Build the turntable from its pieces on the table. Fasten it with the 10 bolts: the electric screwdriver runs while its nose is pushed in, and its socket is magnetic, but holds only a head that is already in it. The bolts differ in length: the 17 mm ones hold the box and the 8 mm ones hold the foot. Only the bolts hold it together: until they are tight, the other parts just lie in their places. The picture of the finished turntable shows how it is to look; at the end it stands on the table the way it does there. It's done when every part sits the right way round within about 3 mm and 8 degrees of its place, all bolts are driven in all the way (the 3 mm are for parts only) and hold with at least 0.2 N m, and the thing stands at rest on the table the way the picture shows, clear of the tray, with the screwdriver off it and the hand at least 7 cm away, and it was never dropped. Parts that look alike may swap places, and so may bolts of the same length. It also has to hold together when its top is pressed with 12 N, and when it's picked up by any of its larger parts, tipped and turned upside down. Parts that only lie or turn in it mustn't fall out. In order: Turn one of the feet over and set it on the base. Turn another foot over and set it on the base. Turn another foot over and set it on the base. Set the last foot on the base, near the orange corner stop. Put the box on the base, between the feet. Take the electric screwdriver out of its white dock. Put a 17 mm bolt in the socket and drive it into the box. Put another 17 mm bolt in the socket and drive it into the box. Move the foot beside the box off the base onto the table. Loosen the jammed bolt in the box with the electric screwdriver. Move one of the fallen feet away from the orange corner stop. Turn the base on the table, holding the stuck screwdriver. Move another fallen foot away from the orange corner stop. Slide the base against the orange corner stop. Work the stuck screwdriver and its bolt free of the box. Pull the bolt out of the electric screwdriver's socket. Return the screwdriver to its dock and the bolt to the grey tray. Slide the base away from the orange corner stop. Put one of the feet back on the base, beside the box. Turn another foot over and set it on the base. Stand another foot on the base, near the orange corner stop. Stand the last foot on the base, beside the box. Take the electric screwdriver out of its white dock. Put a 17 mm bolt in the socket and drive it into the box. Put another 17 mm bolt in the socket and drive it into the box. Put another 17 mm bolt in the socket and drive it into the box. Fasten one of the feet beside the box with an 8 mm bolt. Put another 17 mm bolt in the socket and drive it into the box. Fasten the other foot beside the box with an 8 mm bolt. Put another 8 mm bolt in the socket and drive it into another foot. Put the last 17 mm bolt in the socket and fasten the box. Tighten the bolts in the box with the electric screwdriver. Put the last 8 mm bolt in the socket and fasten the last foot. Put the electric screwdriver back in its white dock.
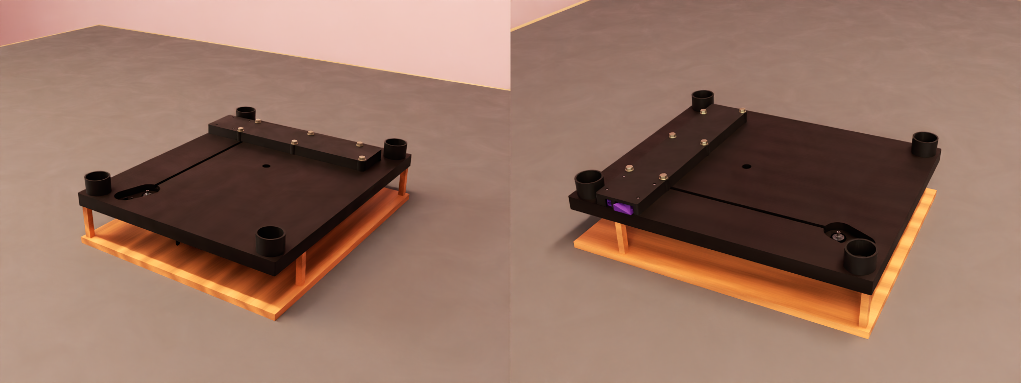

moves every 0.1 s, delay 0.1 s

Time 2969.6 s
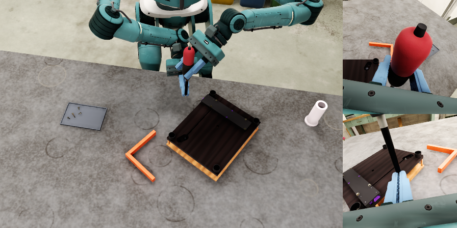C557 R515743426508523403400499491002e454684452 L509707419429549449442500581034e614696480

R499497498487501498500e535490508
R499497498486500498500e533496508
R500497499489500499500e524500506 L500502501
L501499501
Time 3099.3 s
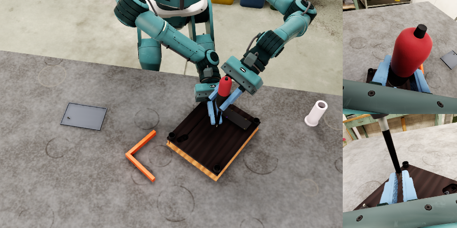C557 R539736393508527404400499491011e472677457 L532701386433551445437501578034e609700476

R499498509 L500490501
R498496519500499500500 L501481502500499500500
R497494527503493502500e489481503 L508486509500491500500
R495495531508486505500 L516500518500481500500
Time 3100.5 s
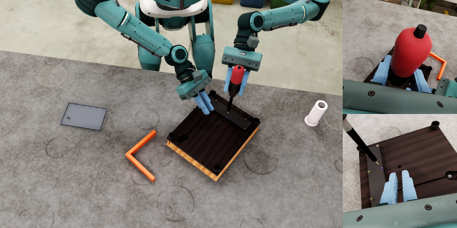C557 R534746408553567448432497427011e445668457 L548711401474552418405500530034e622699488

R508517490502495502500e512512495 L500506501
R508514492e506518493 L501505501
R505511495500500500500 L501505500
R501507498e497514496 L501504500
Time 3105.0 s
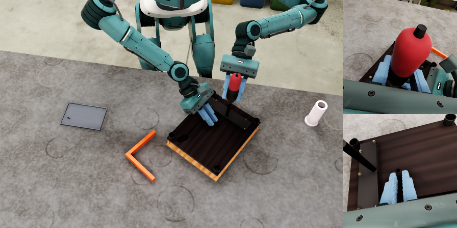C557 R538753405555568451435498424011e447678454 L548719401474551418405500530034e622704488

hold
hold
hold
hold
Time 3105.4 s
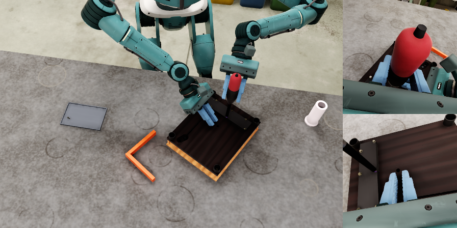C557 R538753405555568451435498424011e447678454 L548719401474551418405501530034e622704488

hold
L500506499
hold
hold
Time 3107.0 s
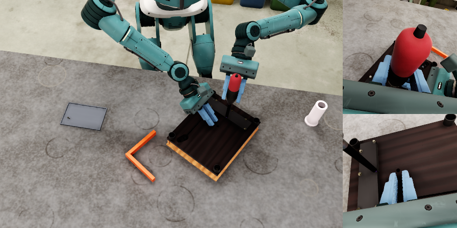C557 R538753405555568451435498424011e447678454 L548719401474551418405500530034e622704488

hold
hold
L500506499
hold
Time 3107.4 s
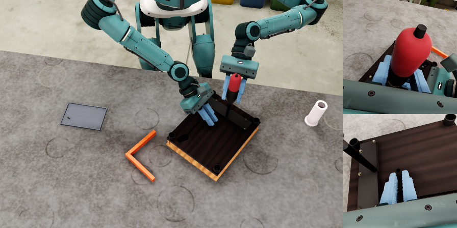C557 R538753405555568451435498424011e447678454 L548719401474551418405501530034e622704488

hold
hold
L500506498
hold
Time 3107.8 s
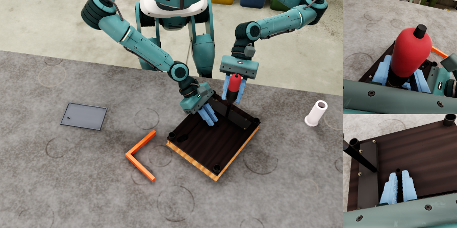C557 R538753405555568451435498424011e447678454 L548720401474551418405500530034e622704488

L500506499
hold
hold
hold
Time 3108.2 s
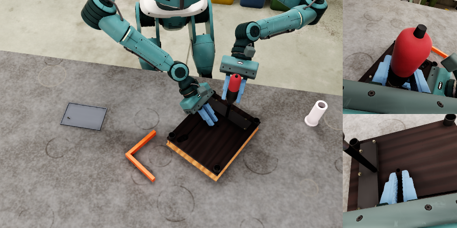C557 R538753405555568451435498424011e447678454 L548720401474551418405501530034e622704488

hold
hold
L500506499
hold
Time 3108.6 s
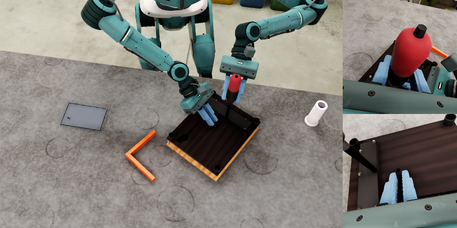C557 R538753405555568451435498424011e447678454 L548720401474551418405501530034e622704488

hold
hold
hold
L500506499
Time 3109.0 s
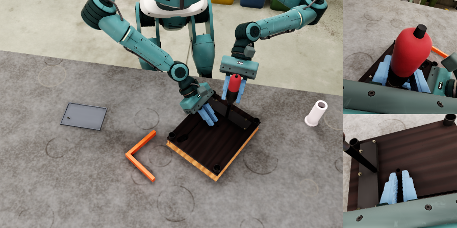C557 R538753405555568451435498424011e447678454 L548720401474551418405501530034e622704488

hold
hold
hold
hold
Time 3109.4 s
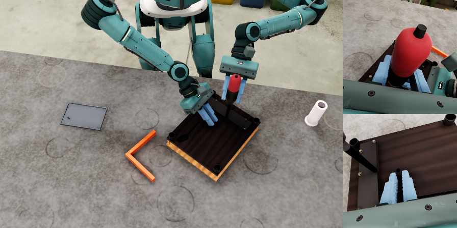C557 R538753405555568451435498424011e447678454 L548720401474551418405501530034e622704488

L500506499
hold
hold
L500506499
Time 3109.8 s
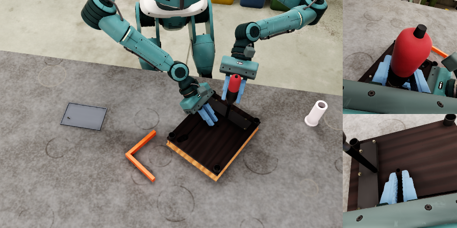C557 R538753405555568451435498424011e447678454 L548720401474551418405501530034e622705488

hold
L500506499
hold
L500507499
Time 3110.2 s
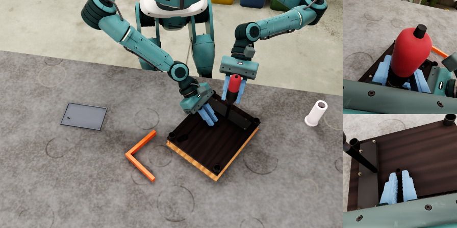C557 R538753405555568451435498424011e447678454 L548720401474551418405500530034e622705488

hold
hold
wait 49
L500501499
L500491499
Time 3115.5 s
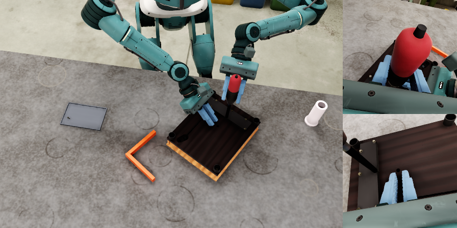C557 R538753405555568451435498424011e447678454 L548720401474551418405500530034e622704488

R497502502e499499500 L498483504501499500500
R495493504e493496501 L494476513500497500500
R491485508 L489481525499496500500
R483482514 L484487536499494500500
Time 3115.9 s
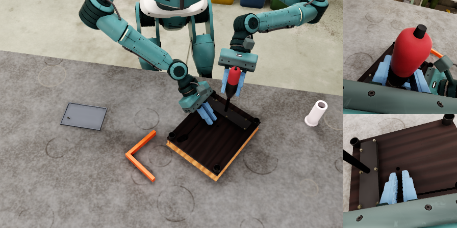C557 R536750406554569452435498424011e444676455 L545713407477551417404500527034e622701487

R477490519 L486496535500494500500e495495494
R476499519 L490506524500496500500
R486508512 L495511511
R499514500 L499509504
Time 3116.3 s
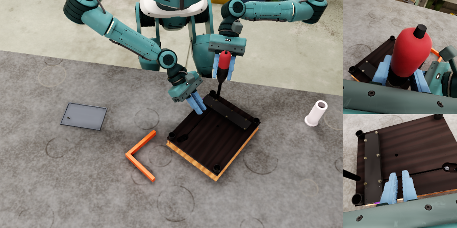C557 R527748414554569452435498424011e433676457 L541714418482551416402501521034e620701485

R505514495 L500507501
R504510497 L501507500
R502507499 L500505500
R500507500
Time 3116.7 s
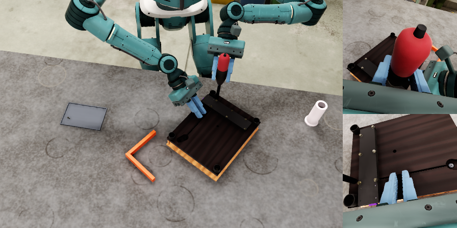C557 R528753412554569452435498424011e434680455 L541716418482551416402500521034e620702486

R500507500
hold
hold
hold
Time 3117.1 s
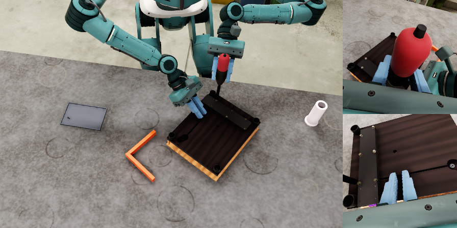C557 R529753412555568451435498424011e434681455 L541716418482551416402501521034e620702486

hold
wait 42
L500502500
L500505500
L500505500
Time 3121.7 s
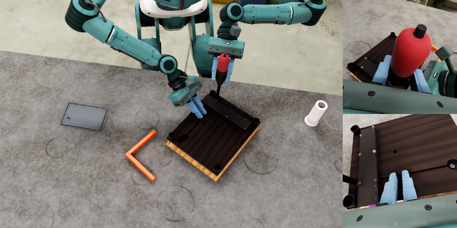C557 R529753412555568451435498424011e434681455 L541717418482551416402501521034e620703486

L500504500
L500503500
L500502499
hold
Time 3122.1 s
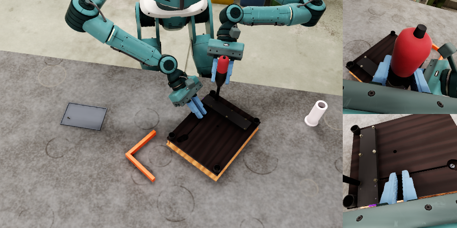C557 R529753412555568451435498424011e434681455 L541719418482551416402501521034e620704486

hold
hold
hold
hold
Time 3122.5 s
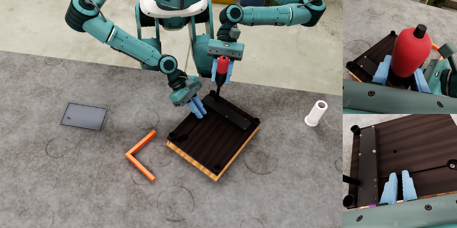C557 R529753412555568451435498424011e434681455 L541719418482551416402501521034e620704486

hold
hold
L500501500
L500503500
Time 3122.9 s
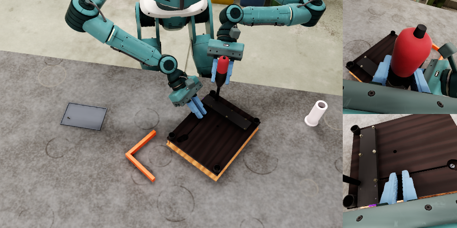C557 R529753412555568451435498424011e434681455 L541719418482551416402501521034e620704486

L500505499
L501508499
L501508499
L500506499
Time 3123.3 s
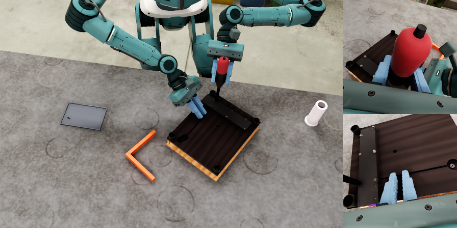C557 R529753412555568451435498424011e434681455 L541720418482551416402500521034e620705486

L500506499
hold
hold
hold
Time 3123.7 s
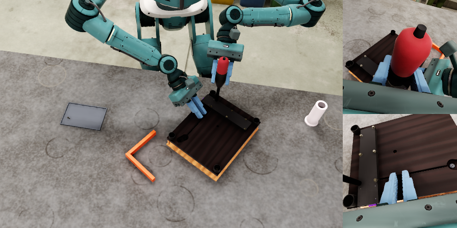C557 R529753412555568451435498424011e434681455 L541720418482551416402501521034e620705486

hold
hold
hold
L500506499
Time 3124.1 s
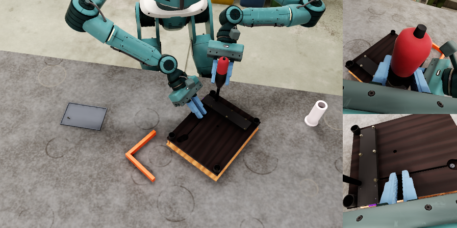C557 R529753412555568451435498424011e434681455 L541720418482551416402501521034e620705486

hold
hold
hold
hold
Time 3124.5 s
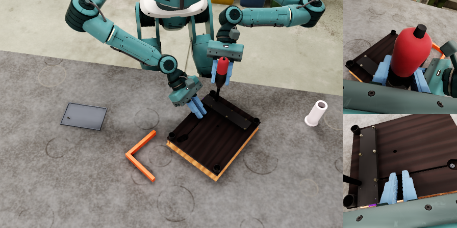C557 R529753412555568451435498424011e434681455 L541720418482551416402501521034e620705486

hold
L500506499
hold
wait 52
L500499500
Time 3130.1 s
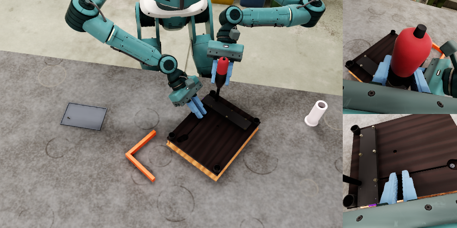C557 R529753412555568451435498424011e434681455 L541720418482551416402501521034e620705486

L500489500
L498484498501505500500e503488502
L494479496500514500500
L491486495500522500500
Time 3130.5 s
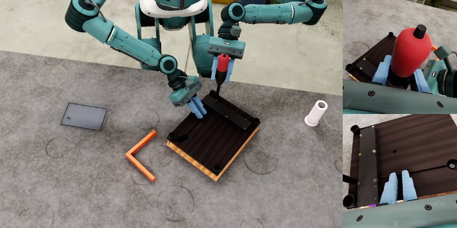C557 R529753412555568451435498424011e434681455 L540715418477551417404501527034e621702486

L488492494500529500500
L487494494500532501500
L487495495500532501500
L489498495500527501500
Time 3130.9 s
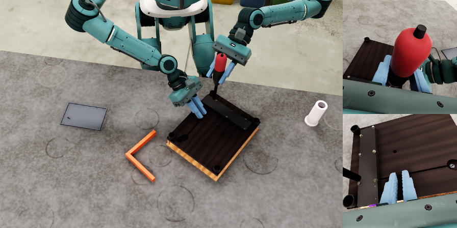C557 R529753412555568451435498424011e434681455 L534712415444552435424499565034e626700492

L493505496499518501500
L496510498499510501500
L499510499
L500508500
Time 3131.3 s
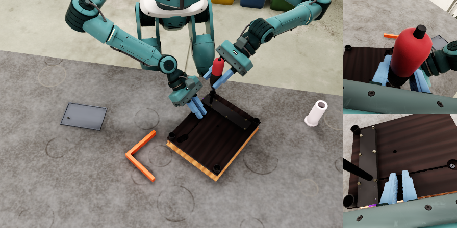C557 R529753412555568451435498424011e434681455 L530715414429550450442499581034e625702491

L500507500
L500505500501500500500
hold
hold
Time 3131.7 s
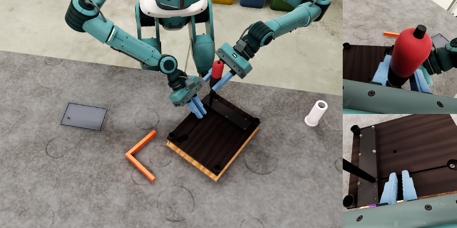C557 R529753412555568451435498424011e434681455 L530717414430551450442498581034e625703492

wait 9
L500500499
L502503499
L503505499
hold
L501501499
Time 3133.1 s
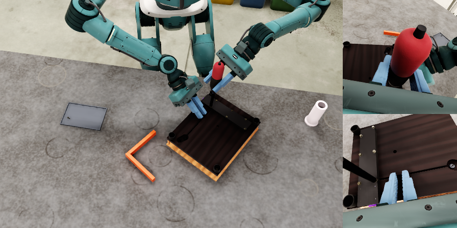C557 R529753412555568451435498424011e434681455 L531718414430551450442498581034e626704492

hold
L500502500
L500502500
L500502500
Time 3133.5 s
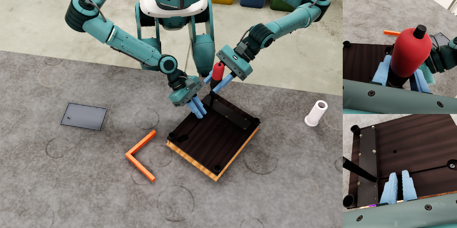C557 R529753412555568451435498424011e434681455 L531719414430551450442499581034e626704492

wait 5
L500501499
hold
L500503499
L500505499
L500508499
L500509499
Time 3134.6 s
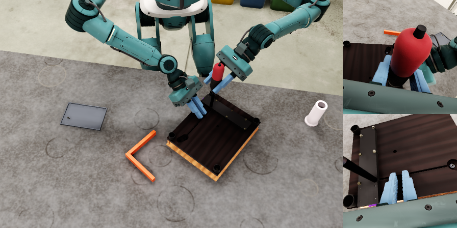C557 R529753412555568451435498424011e434681455 L531719414430551450442499581034e626704492

L500508499
hold
hold
hold
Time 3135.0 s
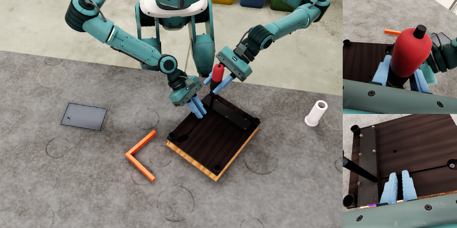C557 R529753412555568451435498424011e434681455 L531720414430551450441499581034e626705492

hold
hold
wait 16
L500503499
L500495499e500494499
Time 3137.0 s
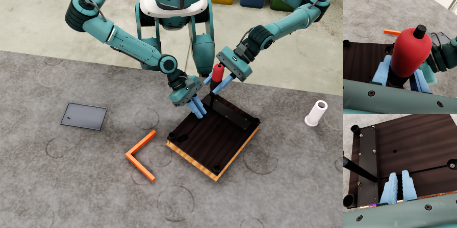C557 R529753412555568451435498424011e434681455 L531720414430551450442499581034e626705492

L503486498500499500500
L512480496500494500500
L524478493500488499500
L536485488499482499500
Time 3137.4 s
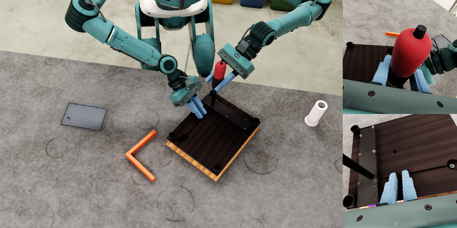C557 R529753412555568451435498424011e434681455 L535714413433551446437499577034e627700494

L542493486499480499500
L531504490500485499500
L517510495500491500500
L507511498
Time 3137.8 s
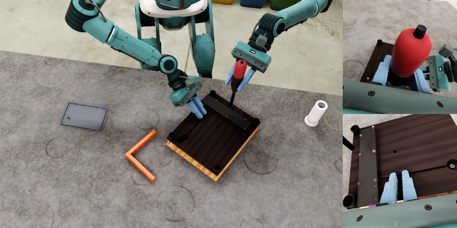C557 R529753412555568451435498424011e434681455 L550713408449552431420500560034e631700499

L502508500
L500506500
L500506500
hold
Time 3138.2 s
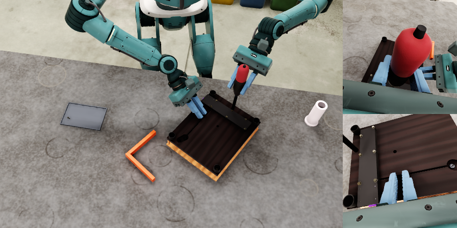C557 R529753412555568451435498424011e434681455 L551716408450551430419500558034e631701499

hold
hold
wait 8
L499502500
L499504501
